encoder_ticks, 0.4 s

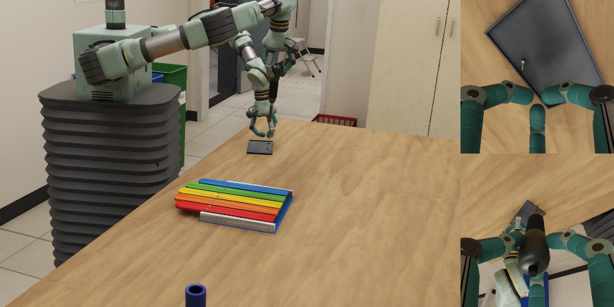R joints 110 5 -90 63 -100 110 16, 539 63 1085, -6 22 -97, -99 -16 2, 28, tips 0 -26 144, 18 9 143, -18 10 143. L joints 103 41 -128 105 -116 65 -134, 520 257 803, 16 2 -99, -99 4 -16, 12, tips 0 14 133, 12 -7 133, -12 -7 132. Torso joints 310. Base. Camera 602 -1671 1421, -11 93 -34, 99 12 2
3300,2103,1026,2770,915,3301,2232,28,0,-26,144,18,9,143,-18,10,143,3222,2514,587,3241,727,2790,520,12,0,14,133,12,-7,133,-12,-7,132,310,0,0,2048

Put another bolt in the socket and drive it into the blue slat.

3301,2118,1030,2788,916,3299,2237,13,-1,-9,137,5,1,136,-2,-3,133,3226,2508,587,3248,721,2796,531,12,0,14,133,12,-7,133,-12,-7,132,310,11,40,2046
